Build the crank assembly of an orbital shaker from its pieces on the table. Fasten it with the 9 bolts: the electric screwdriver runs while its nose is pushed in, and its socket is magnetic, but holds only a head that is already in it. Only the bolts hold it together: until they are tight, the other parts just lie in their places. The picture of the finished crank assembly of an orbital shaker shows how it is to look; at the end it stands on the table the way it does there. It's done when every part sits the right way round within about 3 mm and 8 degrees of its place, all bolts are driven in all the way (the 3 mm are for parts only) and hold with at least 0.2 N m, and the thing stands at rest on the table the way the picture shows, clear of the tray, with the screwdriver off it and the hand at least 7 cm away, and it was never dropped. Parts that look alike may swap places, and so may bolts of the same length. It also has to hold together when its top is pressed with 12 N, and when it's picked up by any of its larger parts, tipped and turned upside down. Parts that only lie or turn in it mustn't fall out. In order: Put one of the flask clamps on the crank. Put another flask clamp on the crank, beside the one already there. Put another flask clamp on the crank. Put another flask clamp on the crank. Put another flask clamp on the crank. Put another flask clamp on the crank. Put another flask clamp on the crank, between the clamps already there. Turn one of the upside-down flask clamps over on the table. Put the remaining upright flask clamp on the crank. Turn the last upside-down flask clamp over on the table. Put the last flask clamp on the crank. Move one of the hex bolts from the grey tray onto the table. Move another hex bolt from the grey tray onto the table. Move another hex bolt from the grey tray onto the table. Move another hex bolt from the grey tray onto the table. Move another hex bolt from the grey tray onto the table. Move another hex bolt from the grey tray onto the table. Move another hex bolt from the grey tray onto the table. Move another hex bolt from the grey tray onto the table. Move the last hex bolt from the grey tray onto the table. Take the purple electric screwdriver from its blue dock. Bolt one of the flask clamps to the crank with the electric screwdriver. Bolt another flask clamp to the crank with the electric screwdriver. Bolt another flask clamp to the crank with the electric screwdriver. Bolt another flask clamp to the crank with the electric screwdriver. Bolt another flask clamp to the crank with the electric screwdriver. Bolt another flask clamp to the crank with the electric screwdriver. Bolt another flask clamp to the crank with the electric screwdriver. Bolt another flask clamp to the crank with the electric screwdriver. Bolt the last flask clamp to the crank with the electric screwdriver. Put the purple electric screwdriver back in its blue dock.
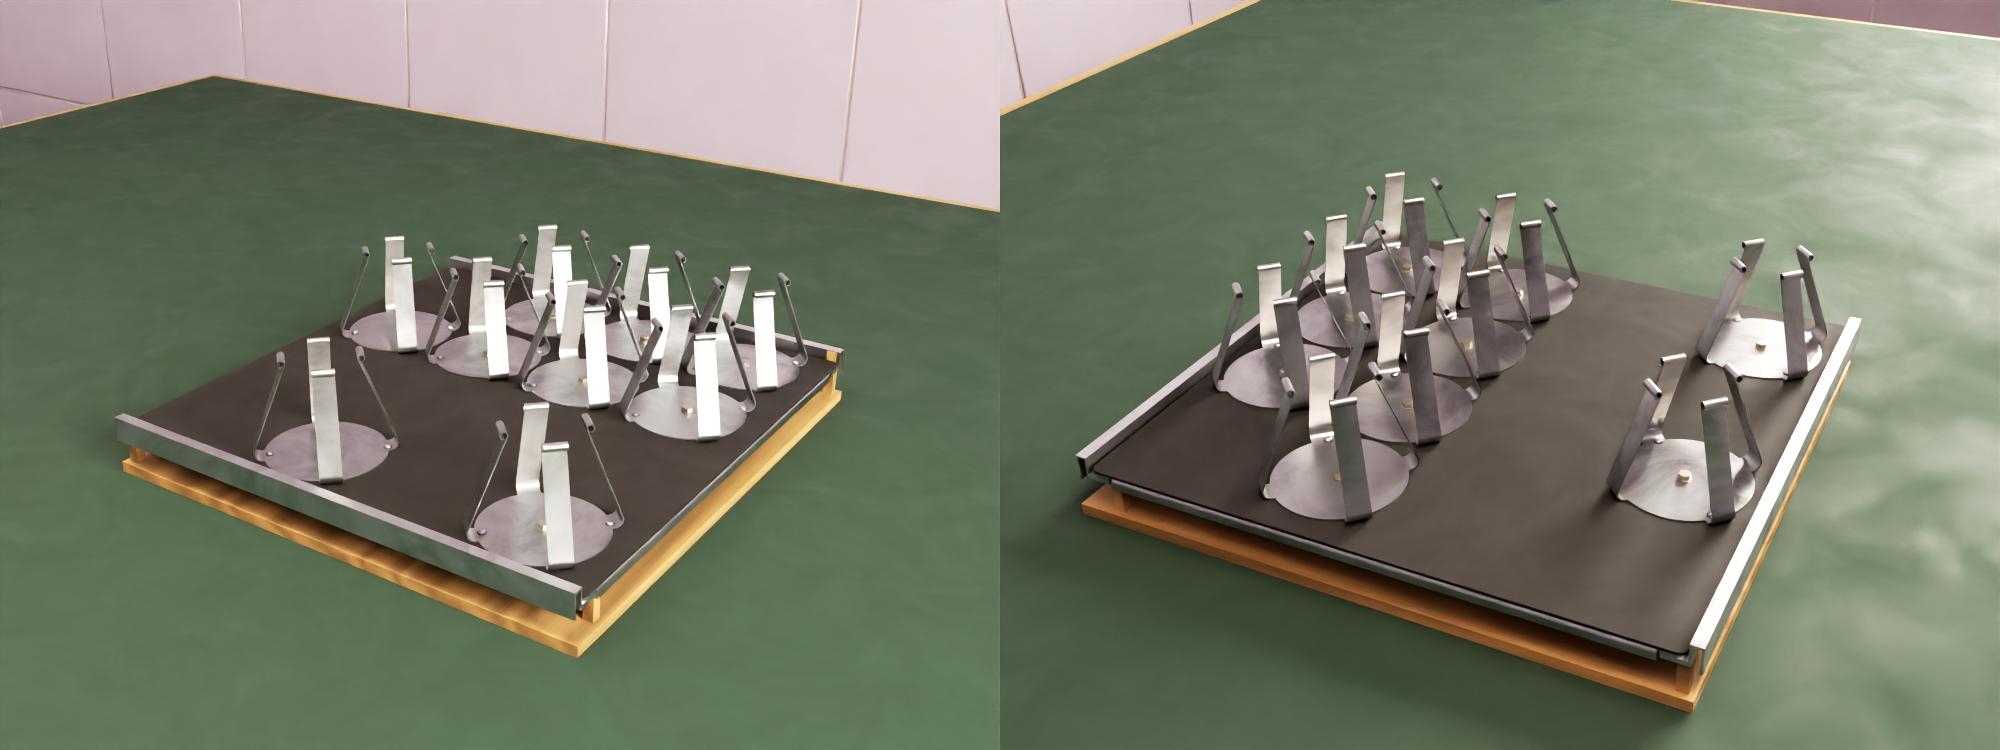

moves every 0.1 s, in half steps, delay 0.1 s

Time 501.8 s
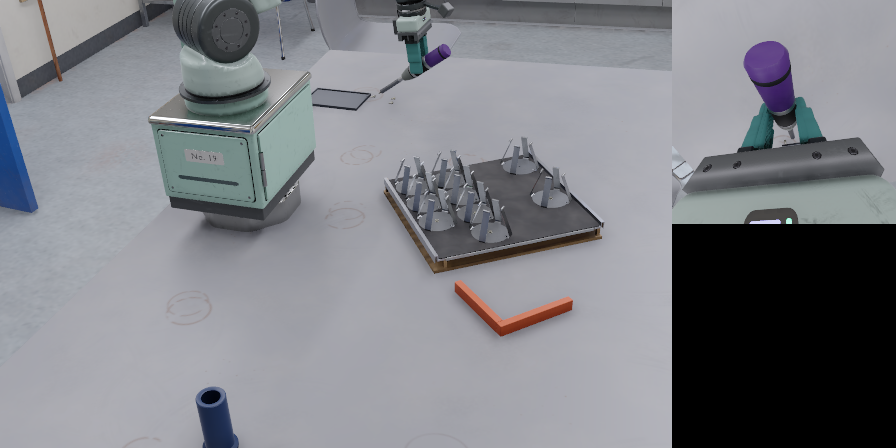C532 R539681704510599495458500409032e511575644

R499476466495512490500
R499472438493520488500
R497470414491526485500
R494468398487528483500
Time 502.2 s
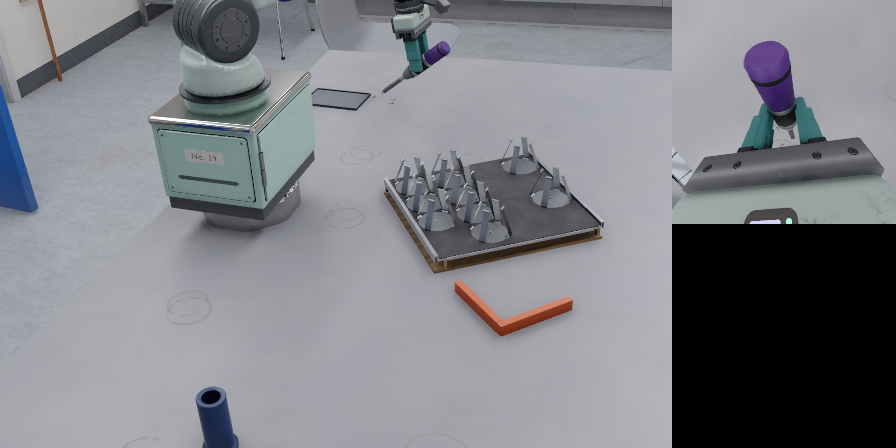C532 R539676695516598491449500414032e507564641

R492466394485530483500
R494466392485530483500
R494468394485530483500
R492466390483532483500e472456480
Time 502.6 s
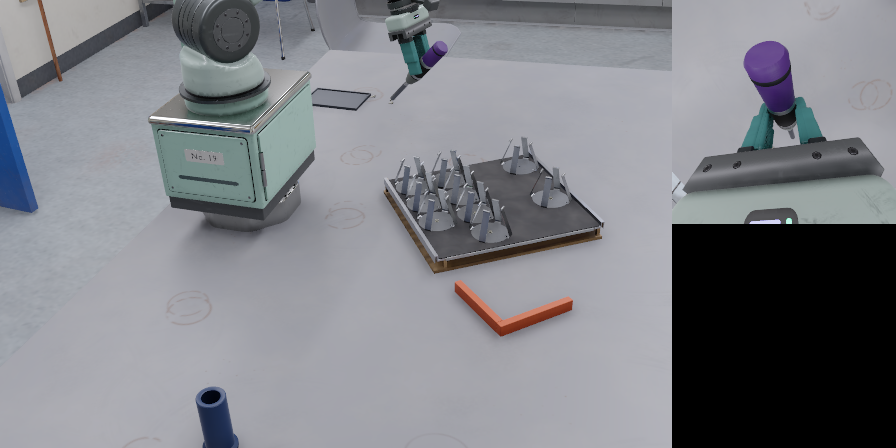C532 R538671676524595479434500425032e501555638

R492466390481532485500
R493466388481530485500
R492466390481530487500
R492464390479532488500
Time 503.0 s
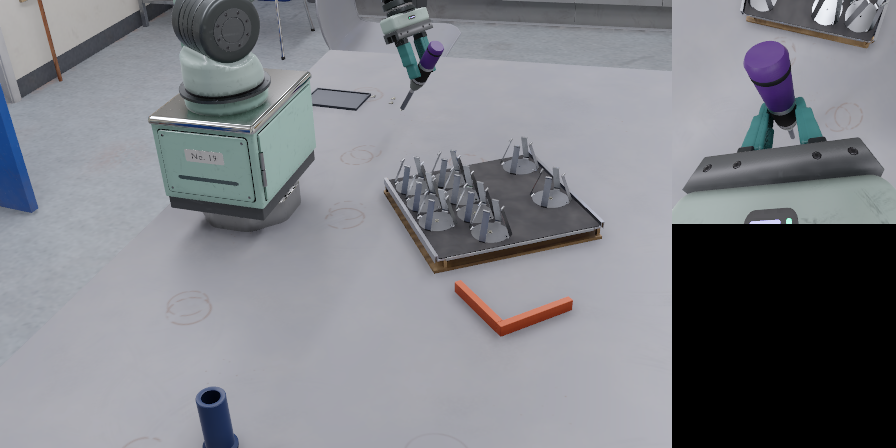C532 R536663651528587461418501443032e495545633

R492464392477532490500
R490466390477532492500
R487466389477530492500
R488466393477530492500
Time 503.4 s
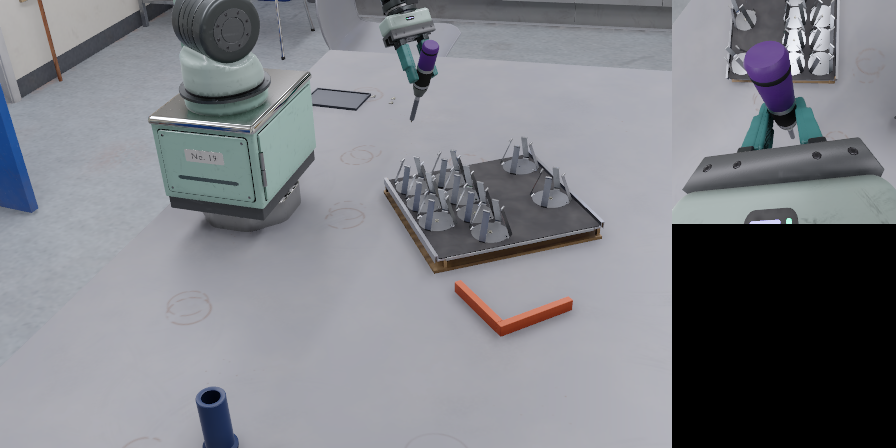C532 R535657628523578442407500462032e493541629

R488464395477530494500
R488464393478532496500
R486464391476532496500
R488466395476530498500
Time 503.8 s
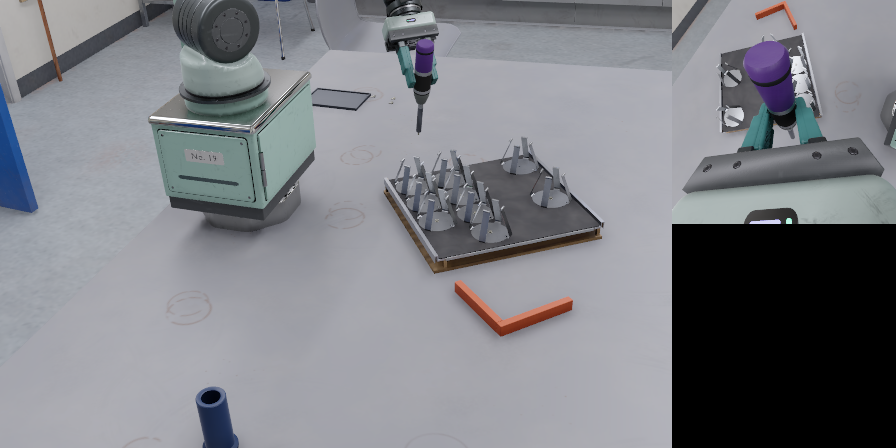C532 R532650606512567427401500483032e493539624

R488470395476530500500
R488480401478528500500
R489494413480524500500
R493516432486518501500
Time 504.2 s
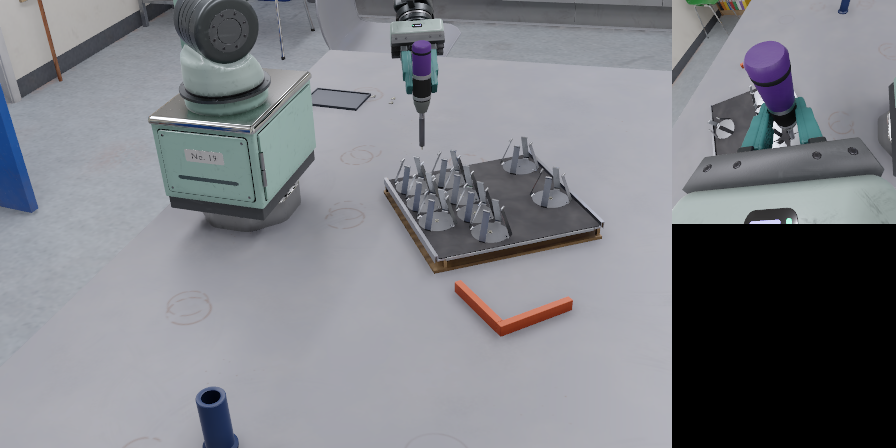C532 R530645585497555416400500504032e498541621

R497536456490512501500
R500550478494506500500
R501550492
R500544498
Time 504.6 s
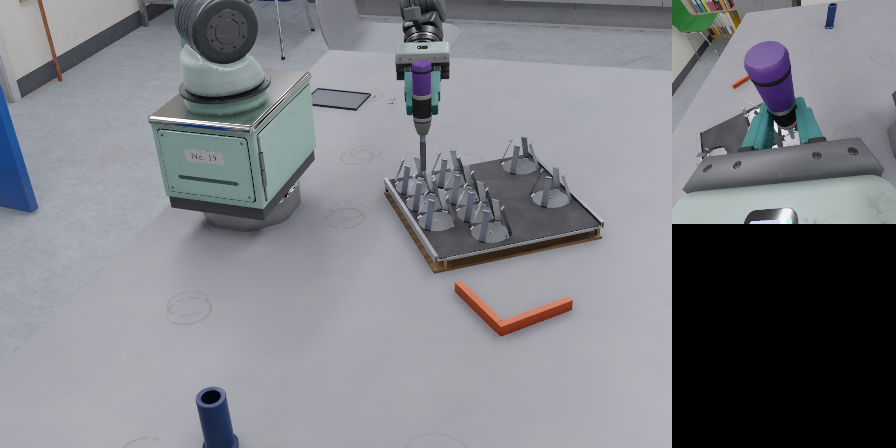C532 R529652577490549414401500512032e506549622

R498530500
R498516500
R500504500500502500500
hold
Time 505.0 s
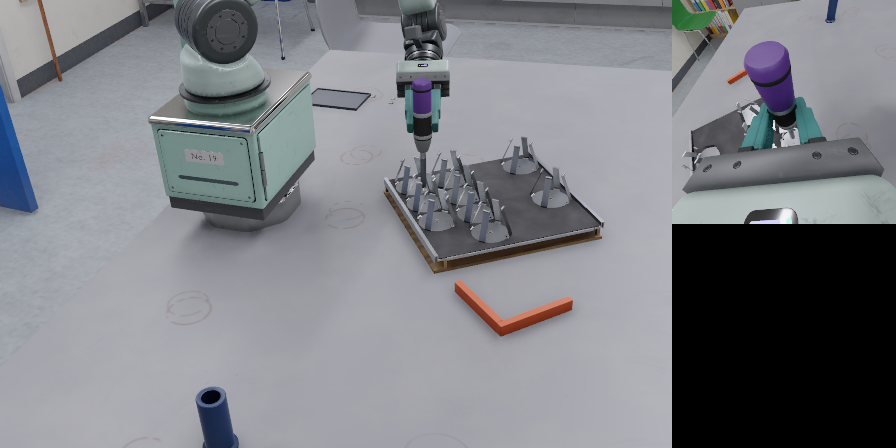C532 R529658576490549414401500511032e508552623

hold
hold
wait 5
R500500502
R500508504
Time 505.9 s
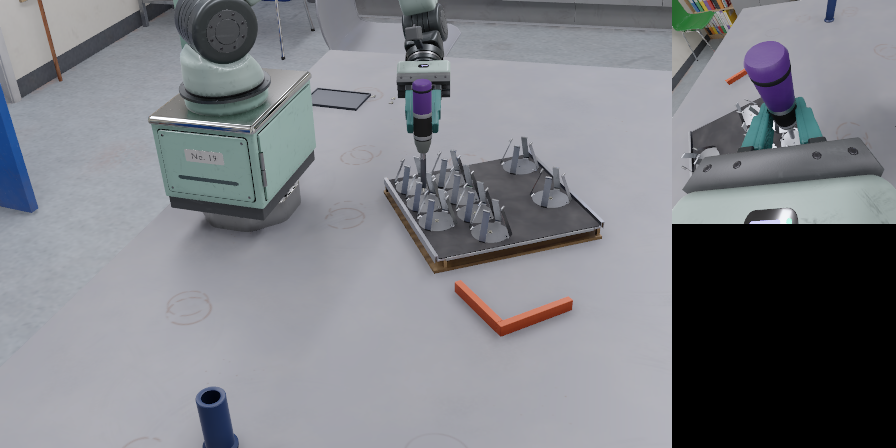C532 R529658576489549414401500512032e508552623

R502520506
R502526506
R502524504
R500518504
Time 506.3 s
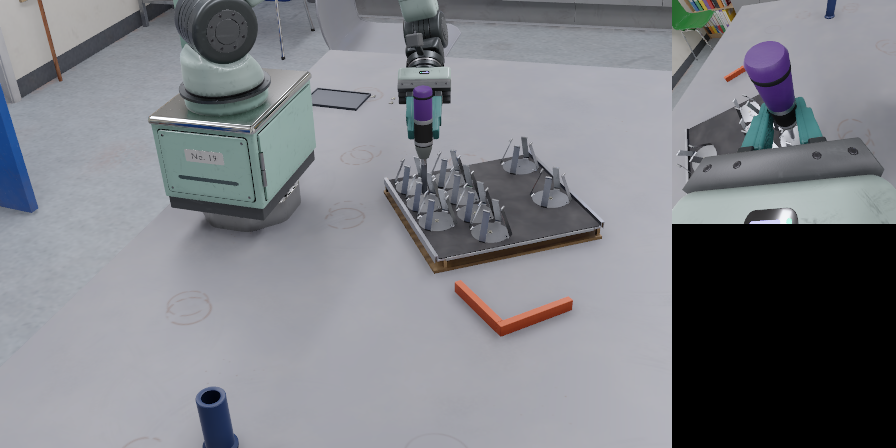C532 R529663577489549414401500512032e511556625

R500514502
R500512502
R500510500
R500506500
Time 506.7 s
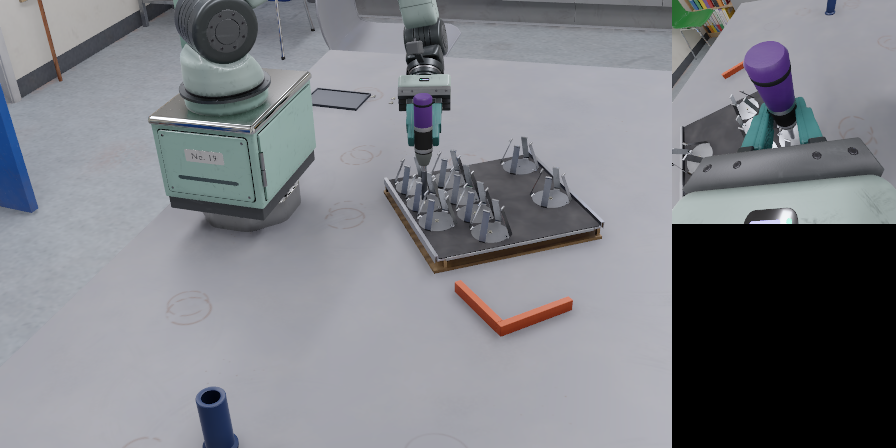C532 R529665578489549414401500512032e512558626

hold
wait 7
R500500500
R500502500
R500504498
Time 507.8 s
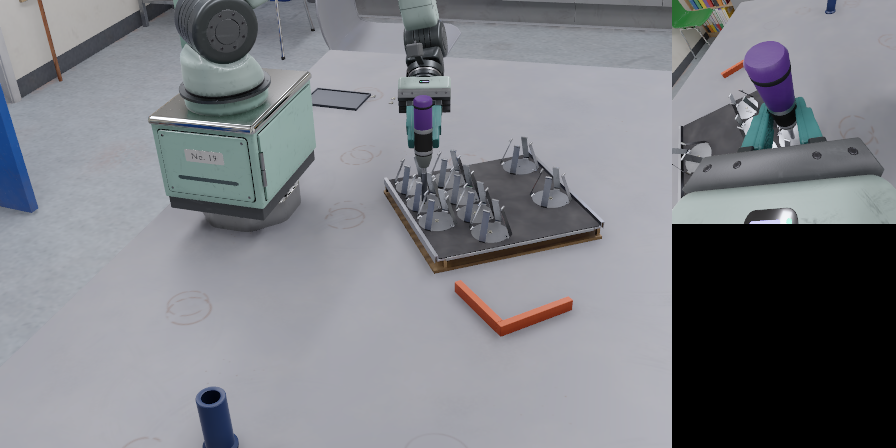C532 R529666578489549414401500512032e512559626

R500502496
R504504498
R504502502
R502502506
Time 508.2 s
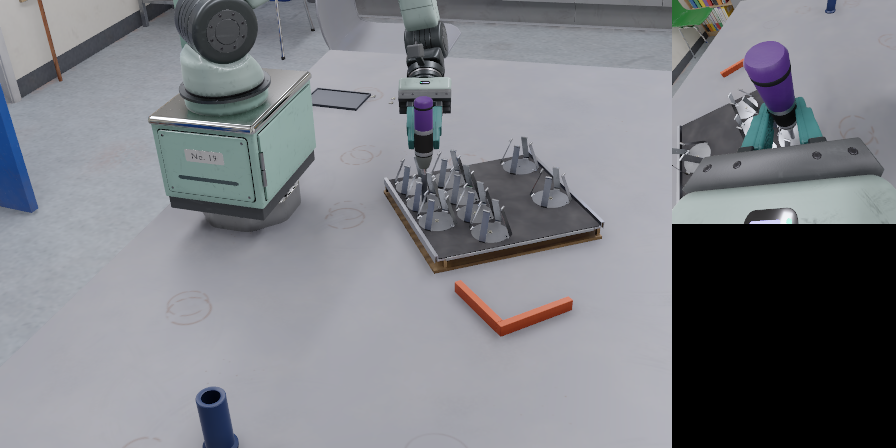C532 R530666577488549414401499513032e513559626

R498502506
R496502502
R496502500
R498502496
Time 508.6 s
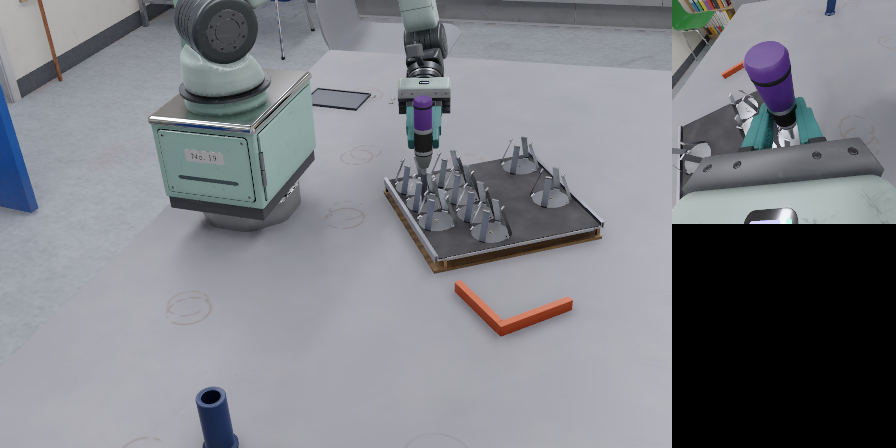C532 R529666578489549413401500512032e513559627

R500502496
R502502498
R504502500
R502502502
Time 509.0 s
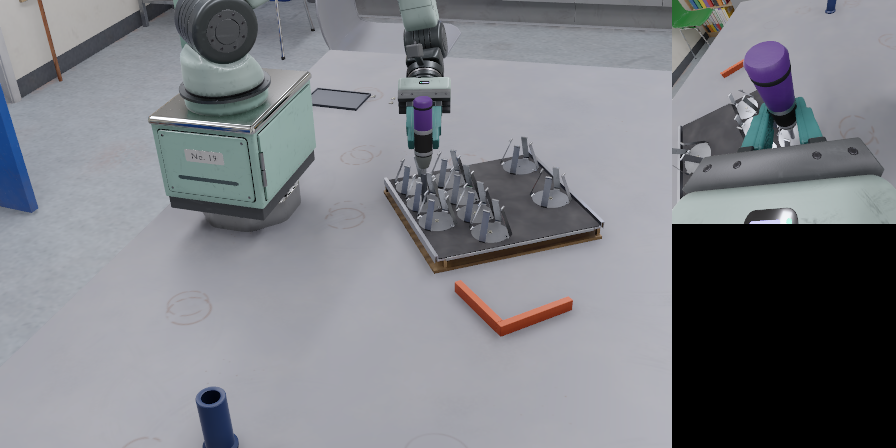C532 R530666577489549414401499513032e513559626

R500502504
R500502502
R500502500
hold
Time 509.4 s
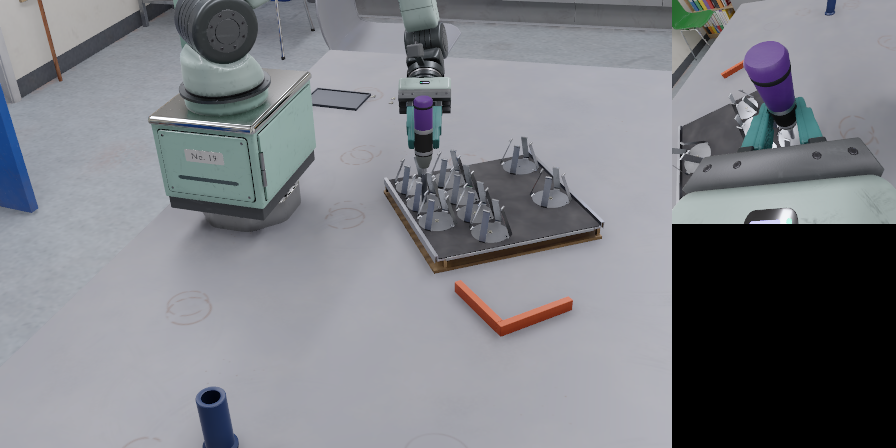C532 R529666578489549413401499513032e513560626

hold
R500502500
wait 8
R500504500
R500506500
R500506500
R500506500
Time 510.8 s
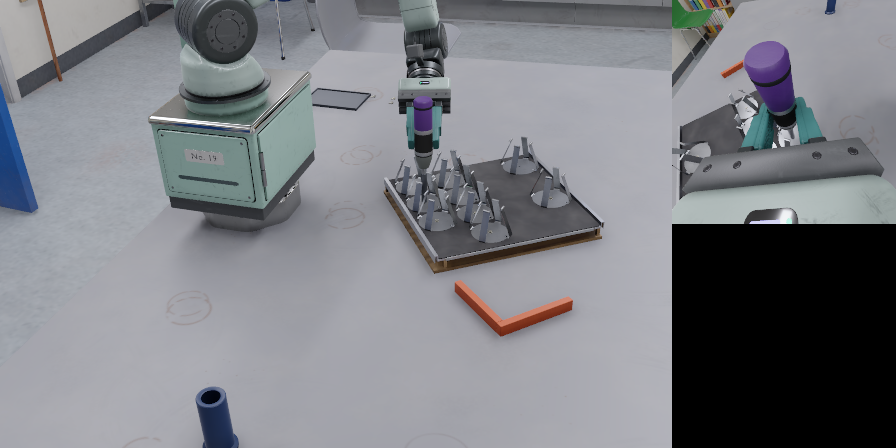C532 R529667578489549413401500513032e513560626

hold
hold
hold
R500506500
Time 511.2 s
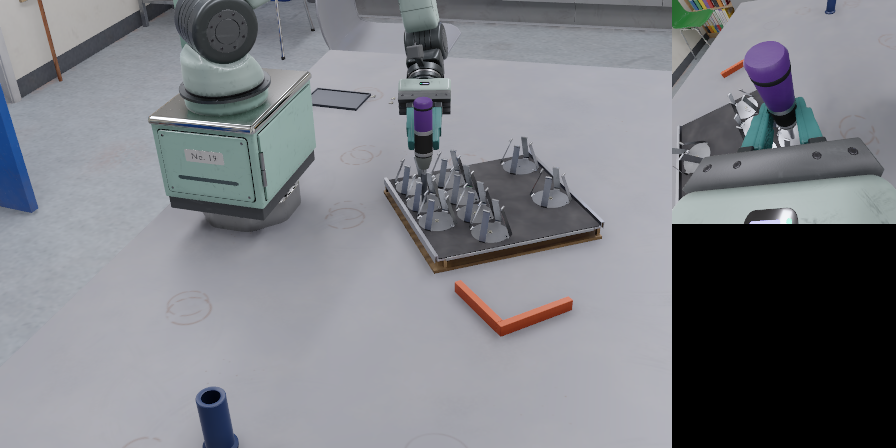C532 R529667578489549413401500513032e513560626

hold
hold
hold
R500506500
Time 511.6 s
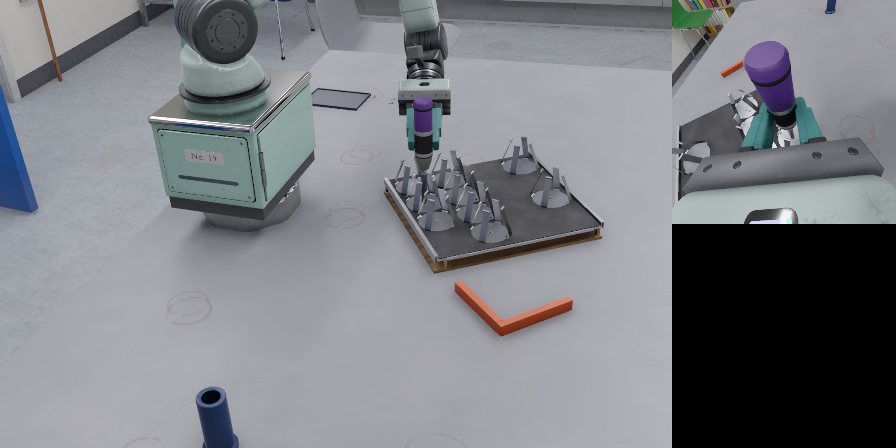C532 R529667578489549413401500512032e513560626

hold
hold
hold
R500506500
